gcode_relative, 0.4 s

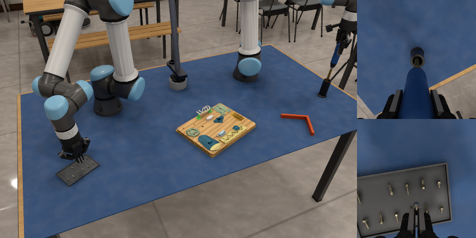R 430 -613 64, -8 8 -99, -30 95 10, 2. L 405 698 283, 0 0 -100, -87 50 0, 32. Camera 1337 -579 925, -71 31 -63, 40 92 1

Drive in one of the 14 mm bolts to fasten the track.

T1 G91 G1 X-7.6 Y53.9 Z6.6 A3.4 B11.5 C-10.9 S0.0
T2 G91 G1 X0.0 Y-82.0 Z28.1 A0.3 B-0.1 C1.9 S0.0
